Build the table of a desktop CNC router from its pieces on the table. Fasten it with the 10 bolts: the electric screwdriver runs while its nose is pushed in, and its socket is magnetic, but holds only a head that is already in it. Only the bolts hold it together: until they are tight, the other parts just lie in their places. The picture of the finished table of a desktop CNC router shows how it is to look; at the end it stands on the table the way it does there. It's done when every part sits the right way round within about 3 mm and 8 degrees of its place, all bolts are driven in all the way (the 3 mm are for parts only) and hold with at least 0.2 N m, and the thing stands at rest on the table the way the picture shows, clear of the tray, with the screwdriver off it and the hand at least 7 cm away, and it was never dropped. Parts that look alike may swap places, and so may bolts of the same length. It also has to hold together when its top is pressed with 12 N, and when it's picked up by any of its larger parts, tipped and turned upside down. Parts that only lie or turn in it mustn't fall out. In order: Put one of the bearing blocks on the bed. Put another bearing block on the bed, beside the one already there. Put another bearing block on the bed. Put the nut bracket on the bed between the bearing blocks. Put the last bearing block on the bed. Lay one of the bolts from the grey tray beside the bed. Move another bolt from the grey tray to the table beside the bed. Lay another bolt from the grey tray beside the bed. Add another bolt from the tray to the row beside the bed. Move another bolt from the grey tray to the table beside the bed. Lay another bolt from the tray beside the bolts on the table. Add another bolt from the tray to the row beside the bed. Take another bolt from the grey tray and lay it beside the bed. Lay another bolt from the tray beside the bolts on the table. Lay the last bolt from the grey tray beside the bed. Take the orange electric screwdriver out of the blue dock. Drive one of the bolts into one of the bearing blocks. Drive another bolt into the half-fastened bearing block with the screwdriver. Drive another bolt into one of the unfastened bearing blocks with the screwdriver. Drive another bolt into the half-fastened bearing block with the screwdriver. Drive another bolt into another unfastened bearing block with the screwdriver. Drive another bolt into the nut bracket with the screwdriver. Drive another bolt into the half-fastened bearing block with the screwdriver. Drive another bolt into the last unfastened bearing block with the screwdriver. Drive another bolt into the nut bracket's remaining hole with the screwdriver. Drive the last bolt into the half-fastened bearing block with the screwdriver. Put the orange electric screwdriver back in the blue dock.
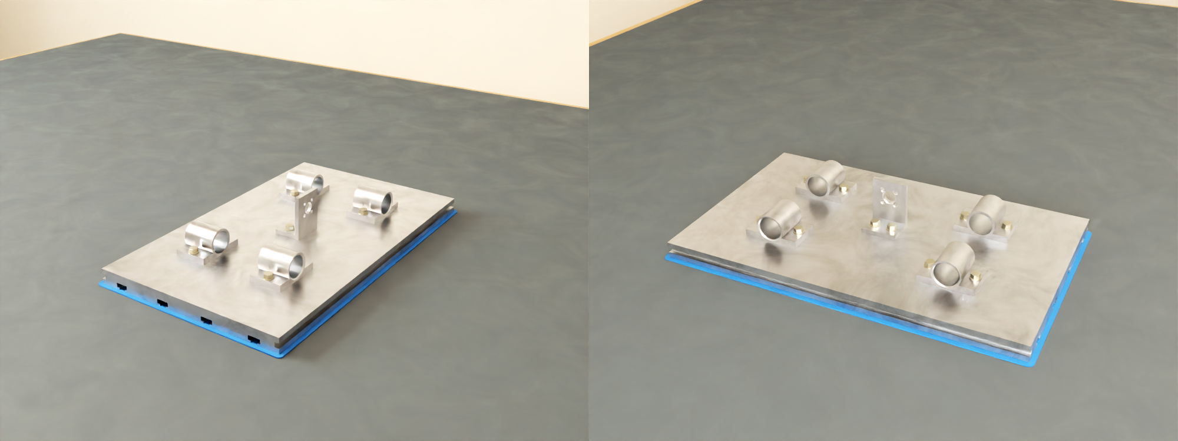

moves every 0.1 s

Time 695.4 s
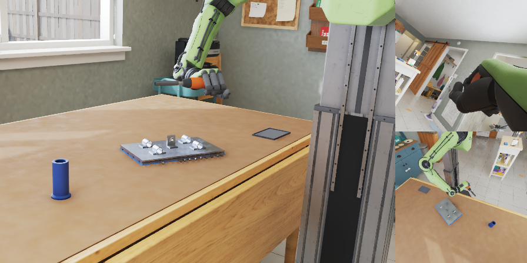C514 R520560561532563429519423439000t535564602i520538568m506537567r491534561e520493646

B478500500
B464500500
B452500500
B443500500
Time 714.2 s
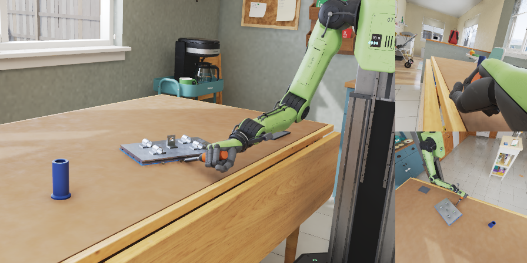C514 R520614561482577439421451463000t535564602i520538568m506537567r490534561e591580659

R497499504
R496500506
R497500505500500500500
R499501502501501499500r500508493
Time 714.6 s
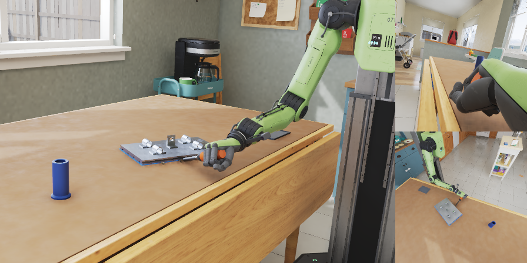C514 R519613563481577439421451463000t535564602i520538568m506537567r490534561e590580661

R498505499505502497500
R496509497509503495500
R495510496510503494500
R496508497509503495500
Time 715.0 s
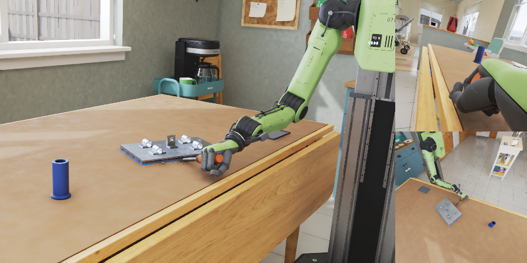C514 R517617562484585450417461461000t535564602i520538568m506537567r491534561e589580656

R498504499505502497500
R500500500500501499500
R502494502495499502500
R504490503491498505500
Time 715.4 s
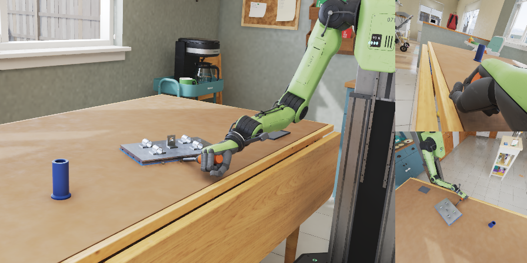C514 R518617562484585450417461461000t535564602i520538568m506537567r491535561e589580655

R505489505489497506500
R505490505489496506500
R507492507489495508500
R509494507489494509500
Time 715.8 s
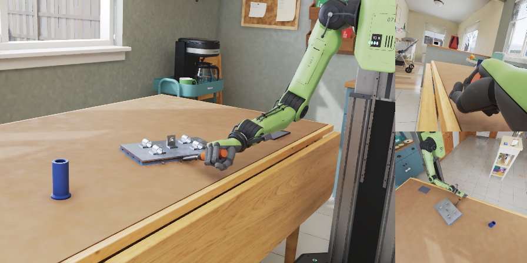C514 R520612564479572434425445463000t535564602i520538568m506537567r491534561e591580662

R507497505
R501500501499500500500i501508488
R495503497505504494500
R493505495508505492500
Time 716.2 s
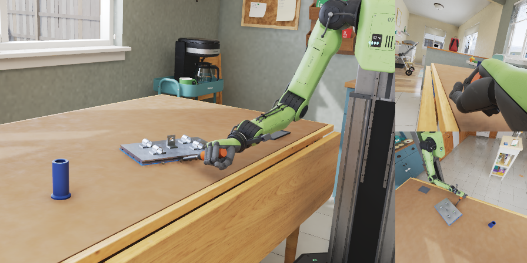C514 R519612563479572434425445464000t535564602i520538568m506537567r491534561e590580662

R499504497505503494500r499508493
R505502498
R509499497
R511497495500499500500
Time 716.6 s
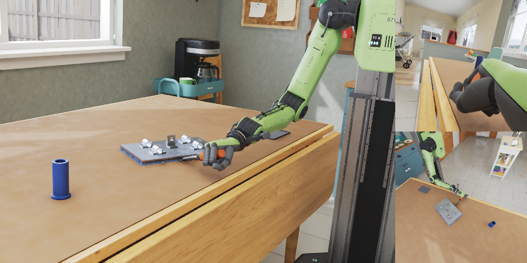C514 R519613562481576438421451463000t535564602i520538568m506537567r491534561e590580660

R511495494
R510492496500499500500
R510491498i502509489
R509490500501499500500
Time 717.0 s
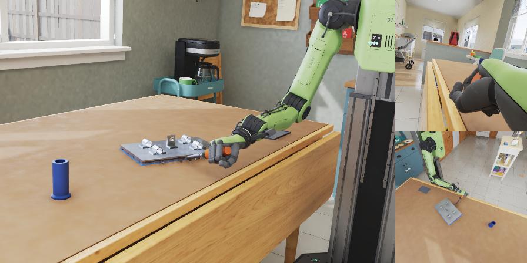C514 R523610561482576438421451463000t535564602i520538568m506537567r491534561e592580660

R508490502
R507492502m499509491
R505496502
hold
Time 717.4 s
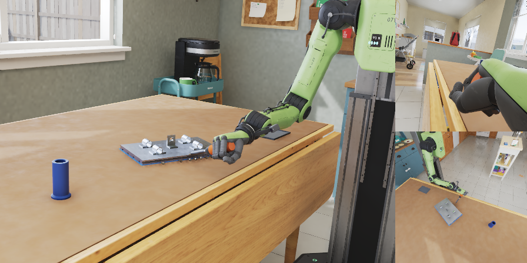C514 R525607561483577438421452462000t535564602i520538568m505537567r491534561e593581662

Rr499508494
Rm500509491
hold
hold
Ri501509489
hold
Rm501509491
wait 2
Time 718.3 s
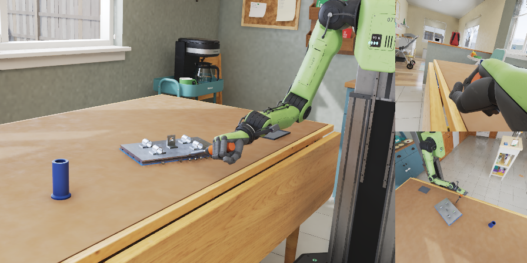C514 R525607561483577438421452462000t535564602i520538568m505537567r490534562e593581662

Rm500509490
hold
Rr500508493
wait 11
Rr499507492
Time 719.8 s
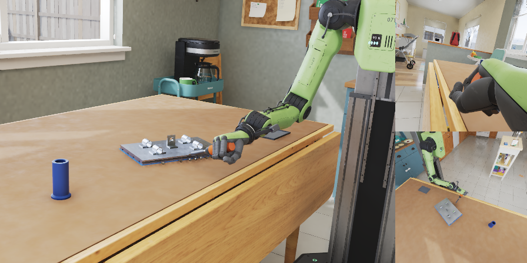C514 R525607561483577438421452462000t535564602i520538568m506537567r491534561e593581662

hold
hold
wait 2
Rr500508493
hold
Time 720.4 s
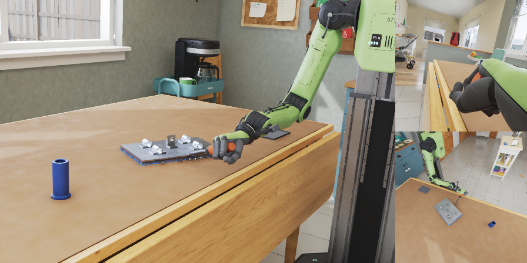C514 R525607561483577438421452462000t535564602i520538568m506537567r491534561e593581662

hold
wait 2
R500498500
R500494500i502509489
R500486500r499508494e500489500
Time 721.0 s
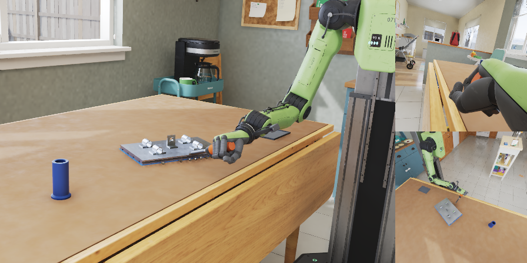C514 R525606561483577438421452462000t535564602i520538568m506537567r491534561e593581662

R500478500e500478500
R500474500e500472499
R501475500501500500500e500473499
R500478500e501476499
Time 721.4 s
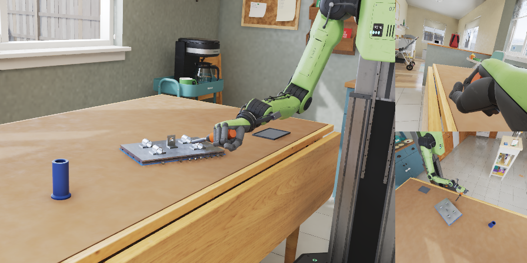C514 R525596561483577438421452462000t535564602i520538568m506537567r490534561e593571662

R500485500e501482499
hold
hold
Ri501509489
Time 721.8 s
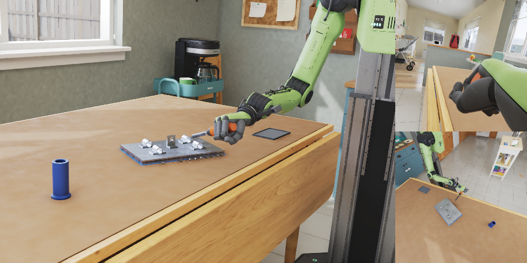C514 R525593561483577438421452462000t535564602i520538568m506537567r490534561e593567662

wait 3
Rr500508493
hold
R500498498499500500500
R499495494496500499500
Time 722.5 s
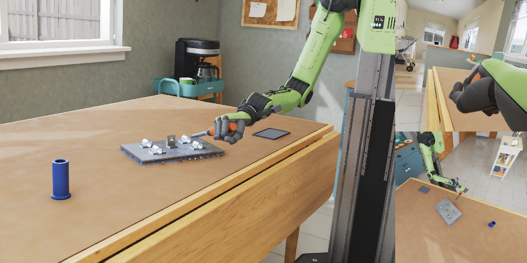C514 R525593561483576437421451463000t535564602i520538568m506537567r491534561e593567662

R496492490493501499500
R493490488491501498500
R490487489489502497500
R485484490488502497500
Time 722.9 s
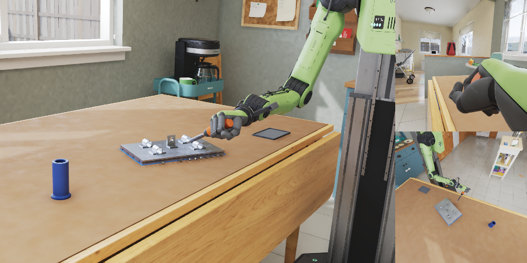C514 R522588555485566426418450472000t535564602i520538568m506537567r491534561e592567658

R478482495486503496500
R469479501485504494500
R463478508486504493500m499509490
R459477514486505493500
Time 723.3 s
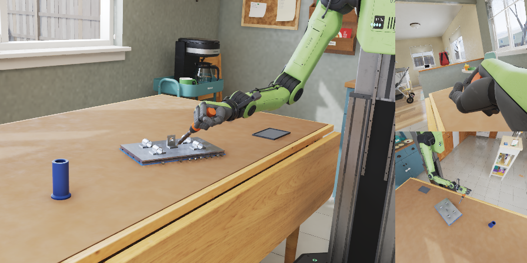C514 R509578556486550414412454487000t535564602i520538568m505537567r491534561e583564657

R458478519487505492500
R458480523488505492500m500509490r499507493
R459480525488505492500
R460481527488504492500
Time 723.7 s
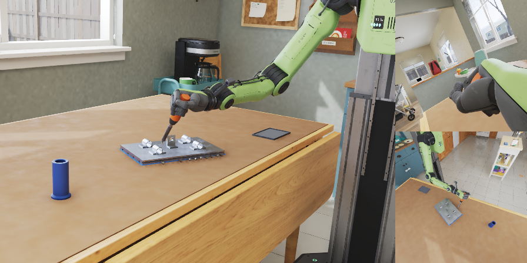C514 R491569565486535407406465501000t535564602i520538568m505537567r490534561e572557661

R462482528487504492500
R464482529487504491500
R468484529487503490500
R473488528487502491500m501509490
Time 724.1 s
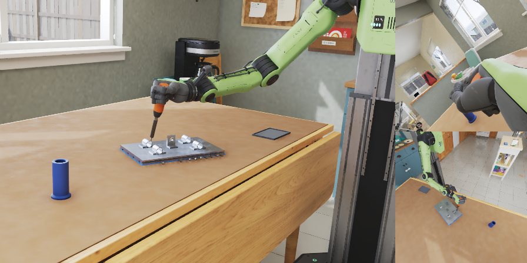C514 R476562577486518403402481511000t535564602i520538568m505537567r490534561e563550666

R479492525488501492500
R484494521489501492500
R488496518490500493500
R492499515491500494500
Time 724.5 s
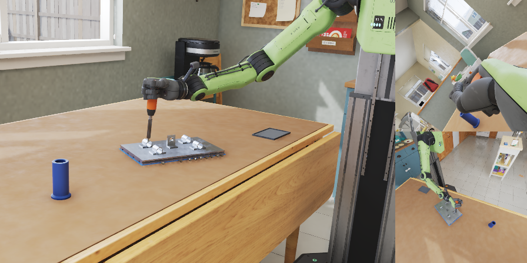C514 R469560585487503401401494513000t535564602i520538568m506537567r490534561e559547668

R494500513493500495500
R496500510494499496500
R499500507496499497500r500508493
R500500503498500498500
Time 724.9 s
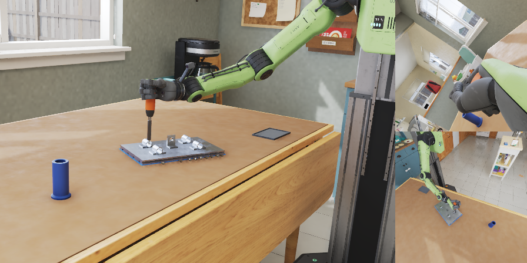C514 R467560589488495401401501512000t535564602i520538568m506537567r491534561e558546669

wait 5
Rm500509491
hold
hold
Rr499508494
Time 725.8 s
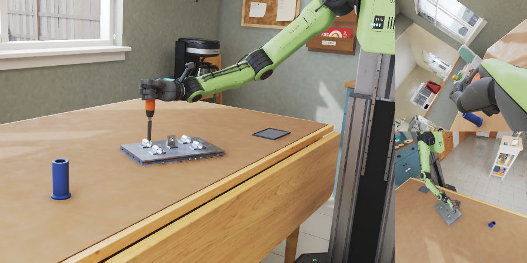C514 R467560589488495401401502512000t535564602i520538568m506537567r491534561e558546669

R503501501501499500500
R506505502
R508507503501498500500
R507507503
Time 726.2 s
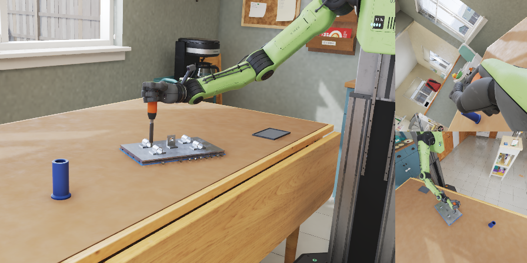C514 R469562590490496401401501510000t535564602i520538568m506537567r490534561e559546670

R505506502
R503506500
R502504499
R501503500i502509490
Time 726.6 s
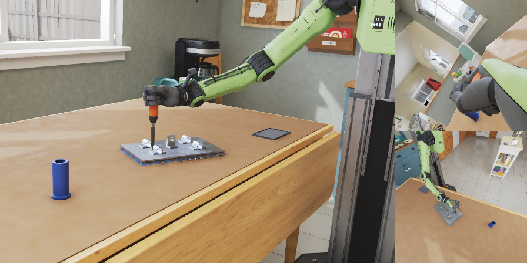C514 R470564590490496401401502510000t535564602i520538568m506537567r490534561e560547669

R501502501r499508493
hold
R501500500
hold
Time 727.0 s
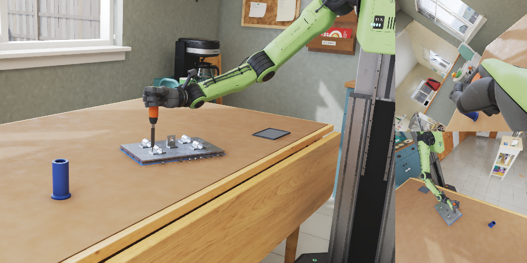C514 R470565590490496401401502510000t535564602i520538568m506537567r490534561e560547669

Rm500509490
Ri501509489
hold
Rr500508493
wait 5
R501500500
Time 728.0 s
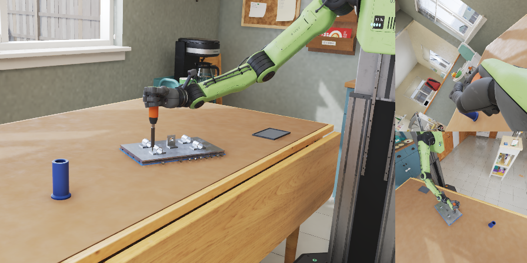C514 R470565590490496401401502510000t535564602i520538568m505537567r491534561e560547669

R501502501
Ri502508489
hold
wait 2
Rr499507492
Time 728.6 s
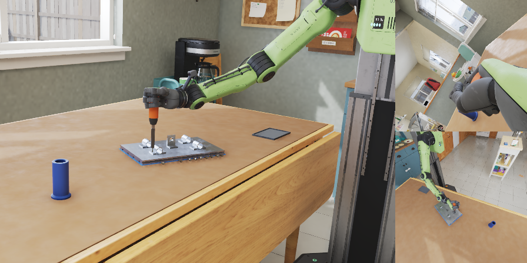C514 R470566591490496401401501510000t535564602i520538568m505537567r491534561e560547668

R501500500
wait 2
Ri501509489
Rr500508493
hold
R501498500
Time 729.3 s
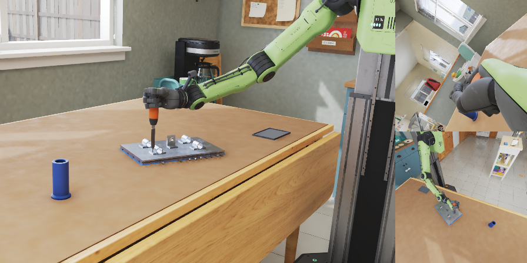C514 R470566591490495401401501510000t535564602i520538568m505537567r491534561e560548668

R501497499
Rm500509490
R502499499r499508494
hold
